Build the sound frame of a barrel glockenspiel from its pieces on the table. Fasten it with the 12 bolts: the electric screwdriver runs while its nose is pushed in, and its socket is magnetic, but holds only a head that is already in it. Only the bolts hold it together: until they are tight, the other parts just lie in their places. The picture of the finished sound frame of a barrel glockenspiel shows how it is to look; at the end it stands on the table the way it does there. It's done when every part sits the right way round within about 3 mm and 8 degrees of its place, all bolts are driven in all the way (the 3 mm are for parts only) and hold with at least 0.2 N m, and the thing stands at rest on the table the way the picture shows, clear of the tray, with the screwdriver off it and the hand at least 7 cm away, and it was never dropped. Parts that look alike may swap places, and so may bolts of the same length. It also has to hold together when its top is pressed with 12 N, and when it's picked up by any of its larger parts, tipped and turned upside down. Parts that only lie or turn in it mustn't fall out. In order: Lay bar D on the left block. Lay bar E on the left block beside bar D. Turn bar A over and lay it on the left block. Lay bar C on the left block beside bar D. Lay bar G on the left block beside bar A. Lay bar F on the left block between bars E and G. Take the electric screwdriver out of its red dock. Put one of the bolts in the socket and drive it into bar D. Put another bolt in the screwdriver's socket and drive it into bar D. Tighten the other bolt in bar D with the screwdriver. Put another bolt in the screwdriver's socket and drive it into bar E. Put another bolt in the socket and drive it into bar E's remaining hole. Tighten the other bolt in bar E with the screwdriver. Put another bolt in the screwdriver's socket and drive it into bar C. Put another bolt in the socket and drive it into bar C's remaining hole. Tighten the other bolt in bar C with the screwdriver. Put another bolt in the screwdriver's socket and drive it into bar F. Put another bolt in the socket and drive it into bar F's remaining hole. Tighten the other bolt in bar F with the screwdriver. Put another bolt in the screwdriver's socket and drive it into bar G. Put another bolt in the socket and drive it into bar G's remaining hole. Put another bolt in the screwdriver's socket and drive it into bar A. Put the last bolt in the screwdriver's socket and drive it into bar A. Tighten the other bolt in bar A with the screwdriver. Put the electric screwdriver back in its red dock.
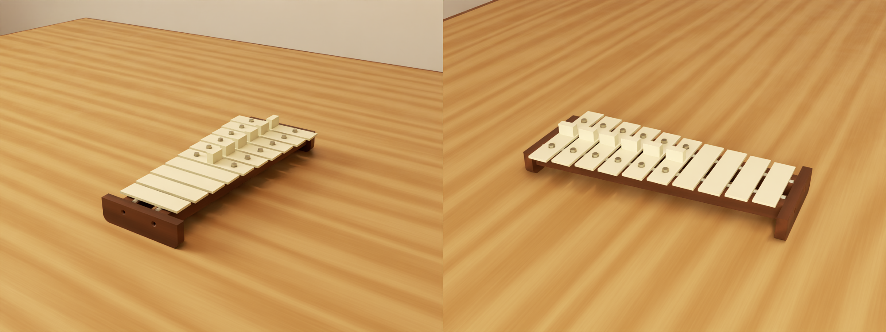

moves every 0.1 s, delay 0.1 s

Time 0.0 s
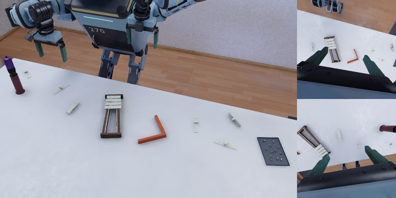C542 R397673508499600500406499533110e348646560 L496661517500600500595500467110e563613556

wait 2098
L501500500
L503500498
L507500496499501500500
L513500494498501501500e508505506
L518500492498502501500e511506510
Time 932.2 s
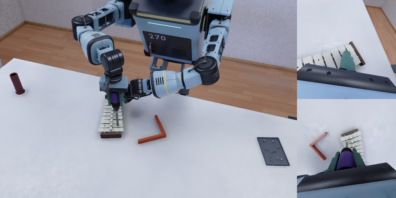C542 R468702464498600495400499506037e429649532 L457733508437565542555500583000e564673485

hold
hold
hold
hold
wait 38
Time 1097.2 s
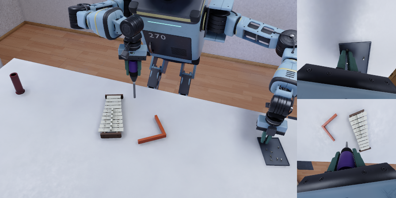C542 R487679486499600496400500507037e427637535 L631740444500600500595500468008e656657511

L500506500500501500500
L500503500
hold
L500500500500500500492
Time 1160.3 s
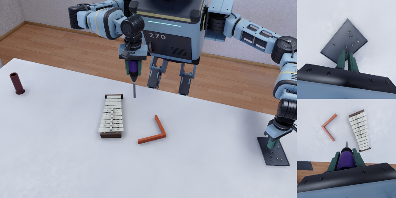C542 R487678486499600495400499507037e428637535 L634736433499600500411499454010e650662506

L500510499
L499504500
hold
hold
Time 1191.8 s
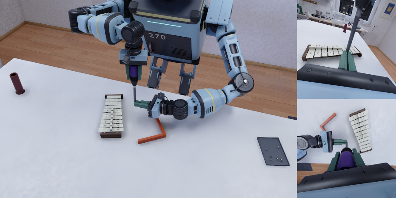C542 R487684486499600496400499507037e427640534 L487721487406513533533500594002e609701496

hold
hold
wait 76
L500500500500500500515
hold
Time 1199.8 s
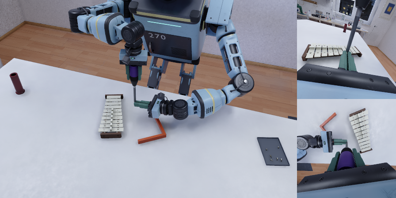C542 R487685486499600496400499507037e427640534 L487721487406513533533500594010e609701496

hold
hold
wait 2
R498498501
R493497503
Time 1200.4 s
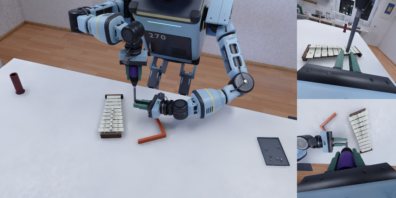C542 R487685486499600495400499507037e427640535 L487721487406513533533500594017e609701496

R487498500 L502500500
R483499494 L506501499
R478501486 L504502499499500498500
R473504477 L496503503497502495500
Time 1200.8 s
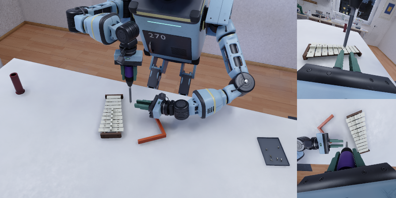C542 R480685483499600496400499507037e424641537 L488722486406514533533500594017e611701496

R469506471e499502500 L483504510495504490500
R466506468 L470506517493506485500
R465504468 L464507520491508483500
R465504468 L462508519490509482500
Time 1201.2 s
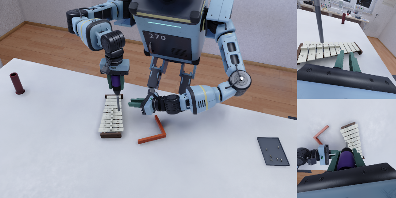C542 R465688469499600496400499507037e424643536 L477724493415535538542502591017e598689487

R469505469 L464508519490508482483
R474506473 L467506518491508483500
R481508480 L472506515492507485500
R490512489 L478506511494505488500
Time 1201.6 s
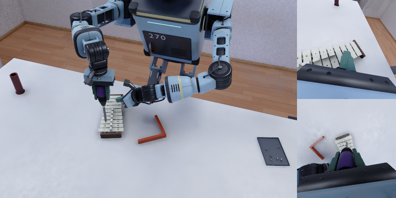C542 R454691458499600496400499507037e429645532 L462727500432560542553501585000e574674483

R496514496 L485507508496503492500
R499511499 L493511504498502496500
R501507500 L497512502
R501504500 L499510501
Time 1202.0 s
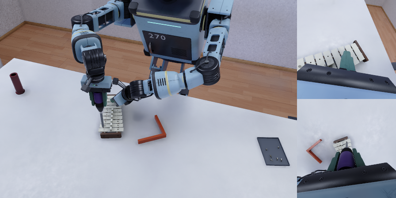C542 R453697457499600496400499507037e429648532 L458732502438567542556500583000e565674485

L500508500
R500501500 L500507500
L501507500
hold
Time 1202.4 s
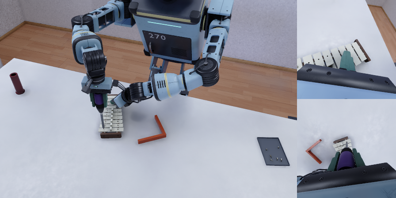C542 R453698457499600496400499507037e429649532 L457733502437566542556500583000e565675485

hold
R500499500
hold
hold
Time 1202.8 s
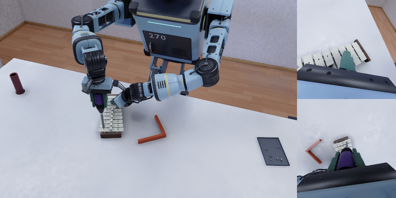C542 R453698457499600496400499507037e429649532 L457733502437566542556500583000e565675485

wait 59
R500500500
R500502499
R500503499
hold
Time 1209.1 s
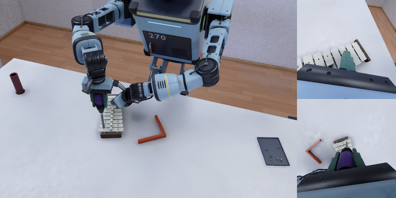C542 R453698457499600496400499507037e429649532 L457733502437566542556500583000e565675485

hold
hold
R500499500
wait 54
R500500500
R500502500
R499502499
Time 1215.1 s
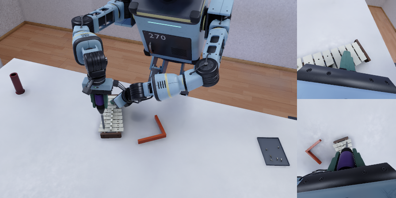C542 R453699457499600496400499507037e429649532 L457733502437566542556500583000e565675485

R499502499
hold
R500500500
hold
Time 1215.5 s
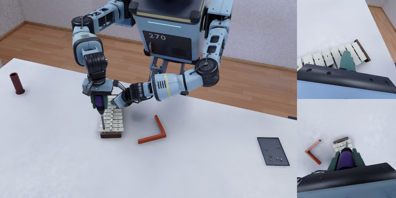C542 R453700457499600496400499507037e429650532 L457733502437566542556500583000e565675485

hold
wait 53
R500501500
R500502500
hold
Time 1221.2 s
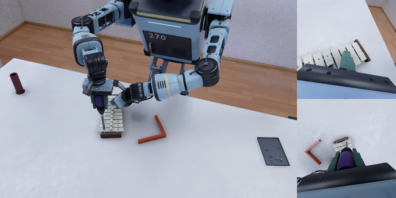C542 R453700457499600496400499507037e429650532 L457733502437566542556500583000e565675485

R499501499 L501507501
hold
hold
hold
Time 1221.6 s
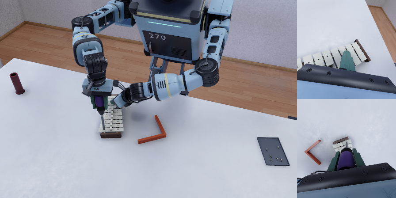C542 R453700457499600495400499507037e429650532 L457733502437566542556500583000e565675485

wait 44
R500501500
R500503500
R500505500
R499507500
R499508500
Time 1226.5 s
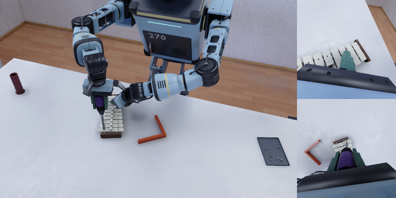C542 R453701457499600495400499507037e429650532 L457733502437566542556500583000e565675485

R500508500
R500508499
hold
hold
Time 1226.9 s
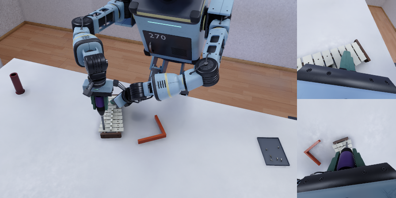C542 R453701457499600495400499507037e429651532 L457733502437566542556500583000e565675485

hold
hold
hold
hold
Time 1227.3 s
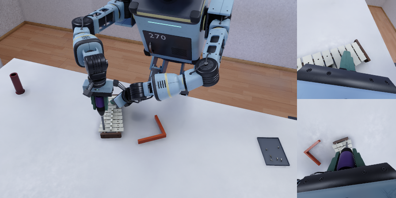C542 R453701457498600495400499507037e429651532 L457733502437566542556500583000e565675485

hold
hold
hold
hold
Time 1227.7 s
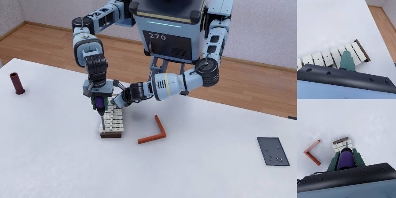C542 R453702457498600495400499507037e429651532 L457733502437566542556500583000e565675485

hold
hold
hold
hold
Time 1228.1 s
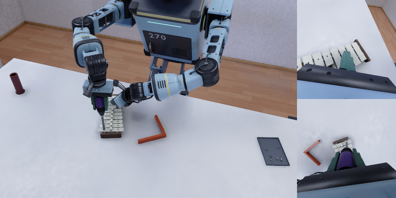C542 R453702457498600495400499507037e429651532 L457733502437566542556500583000e565675485

hold
hold
hold
hold
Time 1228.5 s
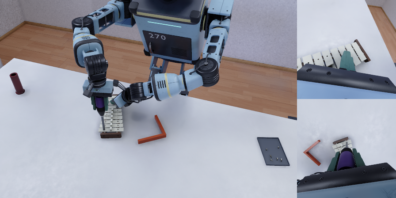C542 R453702457498600495400499507037e429651532 L457733502437566542556500583000e565675485

hold
hold
hold
hold
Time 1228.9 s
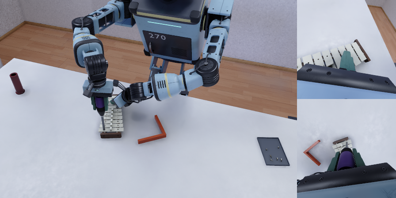C542 R453702457498600495400499507037e429651532 L457733502437566542556500583000e565675485

hold
hold
hold
hold
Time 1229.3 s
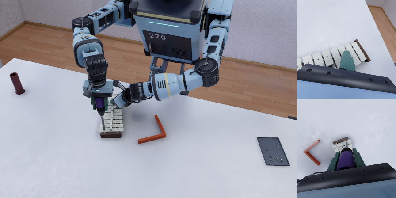C542 R453702457499600495400499507037e429651532 L457733502437566542556500583000e565675485

hold
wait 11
R500502500
R500497500
R501492500
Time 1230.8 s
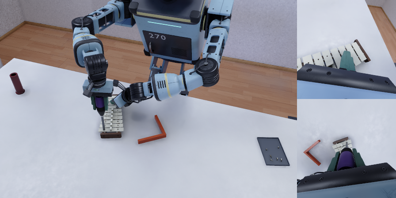C542 R453701457498600495400499507037e429650532 L457733502437566542556500583000e565675485

R502486500
R510482500
R522490501
R529498500
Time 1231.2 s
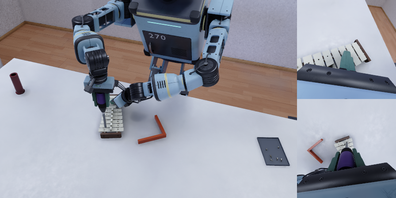C542 R458696457499600496400499507037e431648531 L457733502437566542556500583000e565675485

R530500500
R523502500
R513506500
R505509500
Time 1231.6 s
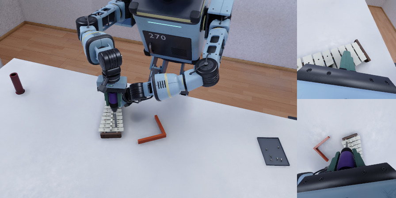C542 R468698457499600496400499507037e435649529 L457733502437566542556500583000e565675485

R501508500
R500506500
R500504500
R500504500
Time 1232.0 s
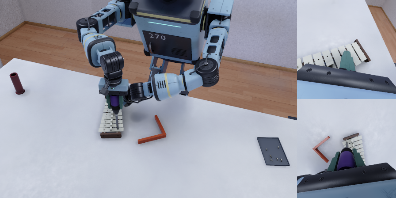C542 R469700457499600495400499507037e435650529 L457733502437566542556500583000e565675485

R500505499
R499507499
R499508499
R499508499
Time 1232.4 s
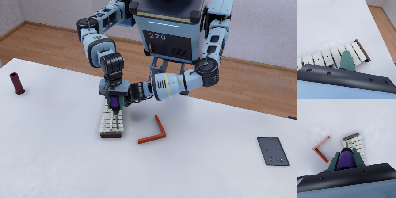C542 R469701457499600495400499507037e435651529 L457733502437566542556500583000e565675485

hold
R500505500
hold
hold
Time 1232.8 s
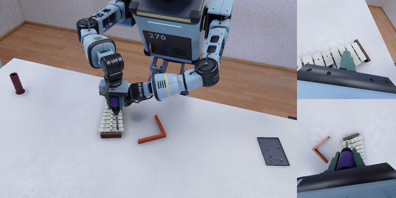C542 R469702457498600495400499507037e435651529 L457733502437566542556500583000e565675485

hold
hold
hold
hold
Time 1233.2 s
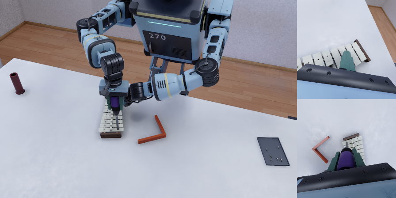C542 R469702457499600495400499507037e435651529 L457733502437566542556500583000e565675485

hold
hold
hold
hold
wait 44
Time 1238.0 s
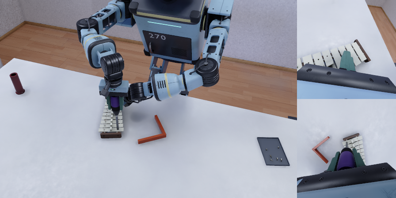C542 R469702457499600495400499507037e435651529 L457733502437566542556500583000e565675485

hold
hold
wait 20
R499501499
R499497499
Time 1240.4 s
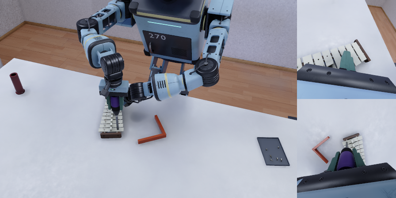C542 R469701457499600495400499507037e435651529 L457733502437566542556500583000e565675485

R500493499
R500488500
R500484500
R499489500
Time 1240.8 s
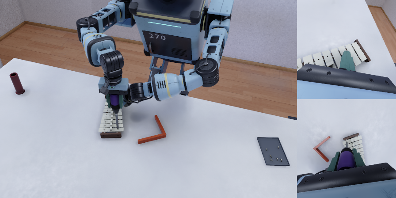C542 R469697457499600496400499507037e436648529 L457733502437566542556500583000e565675485

R499494499 L502502501
R500498499 L502496501500500498514
L504486498500499498509e502484497
L508477495500498498500
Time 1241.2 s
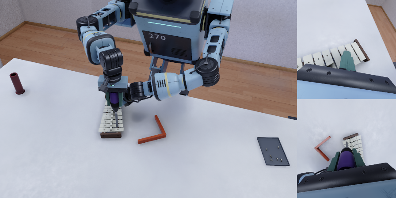C542 R468696457499600496400499507037e436647529 L458731502438567542555499583008e566672485

L520480487501496495500
L534490478503494492500
L540492472503493490500e531480490
L542494472503492490500
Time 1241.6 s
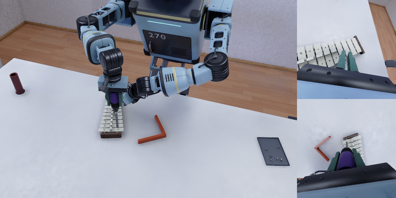C542 R469696457499600496400499507037e436648529 L471724493442572538547491588008e576663481

R502496504 L543496475503491490500
R505493508 L546498476503491489500e532482497
R510490516 L546500478503491490500
R515486522 L546501479503490490500
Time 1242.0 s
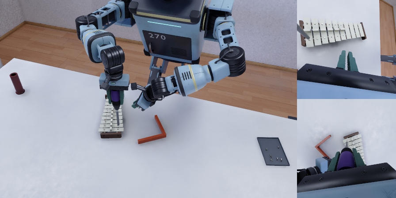C542 R471694461499600495400499507037e434646530 L491723483448579534532481593008e591656479

R519482528 L548503481503490490500e532486502
R521479531 L549502482502491490500
R522478532 L550503483501490490500
R521480532501500499500 L550505484501490491500
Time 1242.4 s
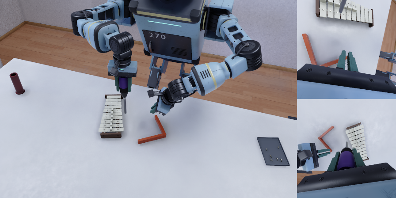C542 R480686474499600495400499507037e429642533 L513724475456585529514474596008e606650481

R519481528 L550504483501490491500e531489508
R516485524 L550504483501490490500
R511489517 L549503483501489491500
R507493511 L549504484501489491500
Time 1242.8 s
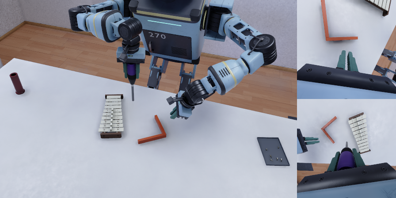C542 R486679484499600495400500507037e428638535 L535725468463590524494472596008e620646485

R503496506 L550504484501489491500e526493511
R501498502e500496501 L550505483500489492500
L551504483500489492500
L550502482499489492500
